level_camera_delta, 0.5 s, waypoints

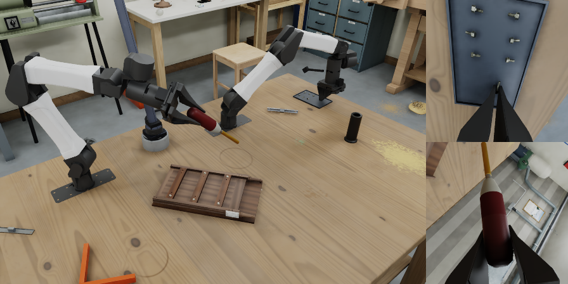R -46 505 838, 93 27 -23, 36 -63 69, 35. L 470 766 1420, 3 100 -7, 81 1 59, 6. Camera 782, -1 58 82, 100 2 0

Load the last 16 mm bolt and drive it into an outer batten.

R500500500500500501495 L502499500500500500515
